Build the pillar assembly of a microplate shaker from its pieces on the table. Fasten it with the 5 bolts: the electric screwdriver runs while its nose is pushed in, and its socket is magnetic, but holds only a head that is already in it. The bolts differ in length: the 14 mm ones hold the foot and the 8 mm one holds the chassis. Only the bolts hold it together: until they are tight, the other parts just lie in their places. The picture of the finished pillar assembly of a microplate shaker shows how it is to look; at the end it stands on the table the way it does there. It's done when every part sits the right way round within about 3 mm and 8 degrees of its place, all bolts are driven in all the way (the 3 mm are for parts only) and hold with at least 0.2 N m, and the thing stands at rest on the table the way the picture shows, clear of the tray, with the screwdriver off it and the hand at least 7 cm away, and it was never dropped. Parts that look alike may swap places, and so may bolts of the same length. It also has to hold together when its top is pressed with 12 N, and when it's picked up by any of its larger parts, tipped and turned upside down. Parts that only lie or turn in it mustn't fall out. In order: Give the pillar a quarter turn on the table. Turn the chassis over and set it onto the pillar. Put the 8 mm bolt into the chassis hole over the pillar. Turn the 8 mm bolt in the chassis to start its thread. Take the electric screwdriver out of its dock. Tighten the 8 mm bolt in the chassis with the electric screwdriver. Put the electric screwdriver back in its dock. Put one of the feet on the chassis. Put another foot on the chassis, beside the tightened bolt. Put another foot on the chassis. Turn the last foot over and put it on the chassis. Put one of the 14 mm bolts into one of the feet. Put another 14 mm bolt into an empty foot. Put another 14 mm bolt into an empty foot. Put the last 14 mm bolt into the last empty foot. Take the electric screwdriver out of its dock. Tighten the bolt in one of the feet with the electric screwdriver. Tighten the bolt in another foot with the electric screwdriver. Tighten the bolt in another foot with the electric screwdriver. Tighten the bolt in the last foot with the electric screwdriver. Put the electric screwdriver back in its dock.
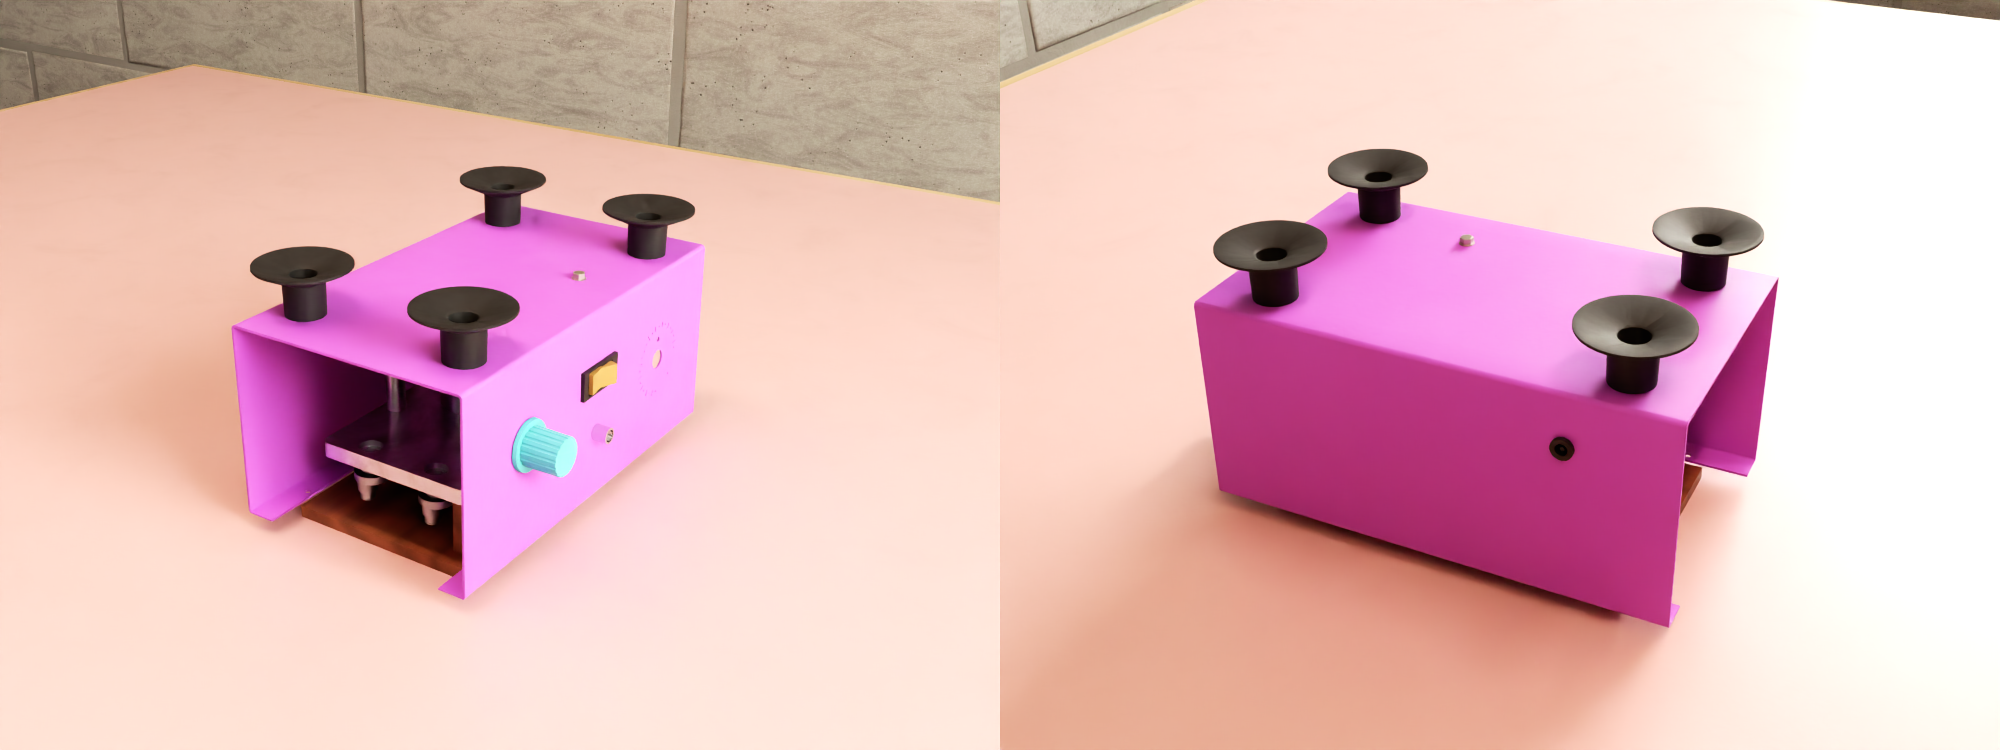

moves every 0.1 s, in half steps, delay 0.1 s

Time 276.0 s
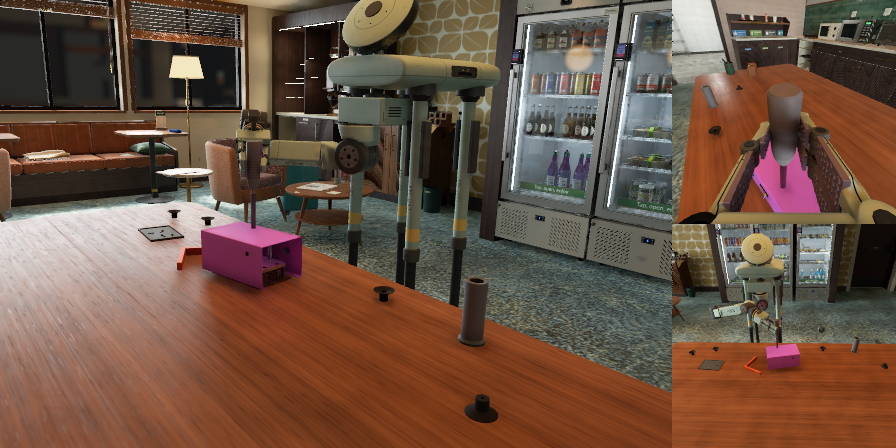C514 R453540557513534407401498485031e435547699

R500492500
R501484498
R505474497
R516462490500498500500
R531468476500496500500
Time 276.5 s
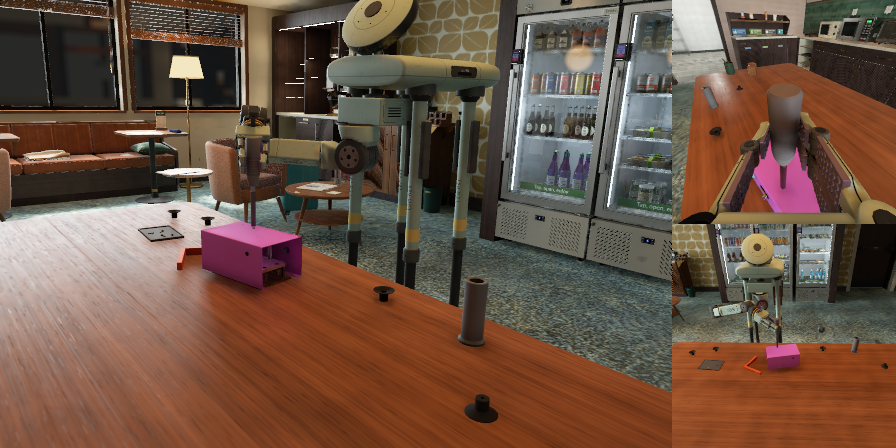C514 R453537556513536407401499485031e434544698

R544472461498494499500
R560476449498490499500
R575480440499488502500
R582486436499486502500
R584490433498486499500
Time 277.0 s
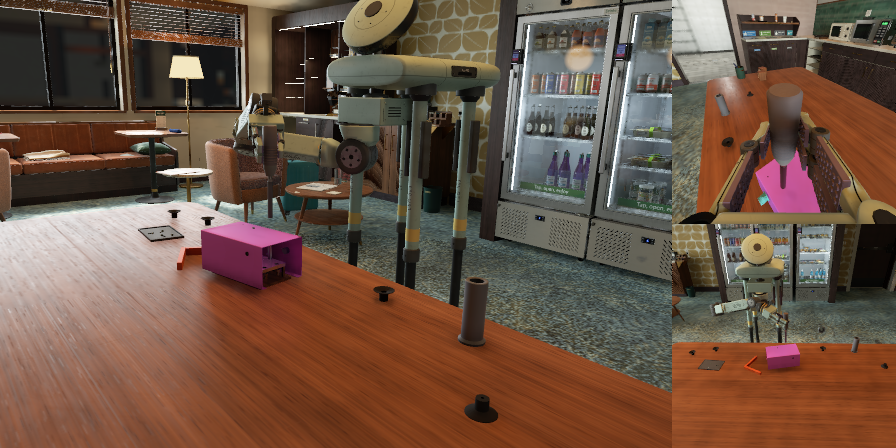C514 R466530545520536409402499479031e430535685

R583492431498484499500
R584492430500484500500
R583494431500484500500
R584494433500484500500
R583496434497484500500
